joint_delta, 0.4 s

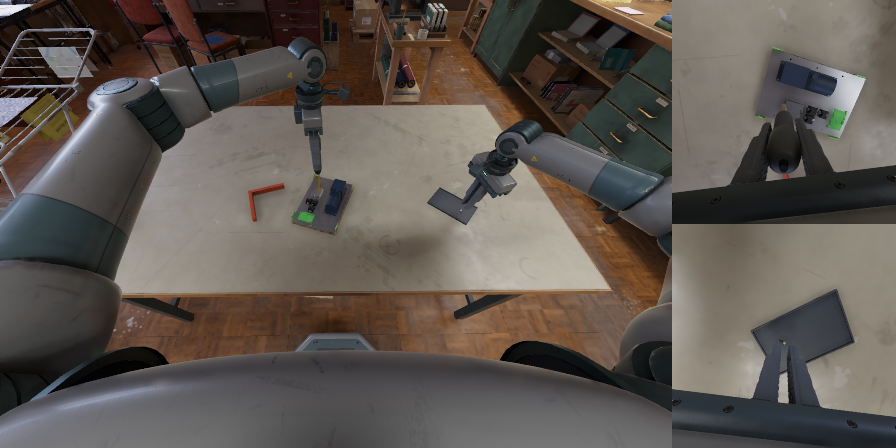R joints 61 61 -70 98 -108 85 -69, 592 -447 50, 6 -5 -100, 97 24 5, 10. L joints 87 16 -87 76 -93 92 -25, 692 56 167, -1 0 -100, -99 -11 1, 34. Torso joints 688. Base. Head -1 56. Camera 125 -3 640, 55 0 -84, -1 -100 0

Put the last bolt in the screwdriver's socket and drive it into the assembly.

R495485516474518530683500 L497501499502497496501490 B500500500 E499500
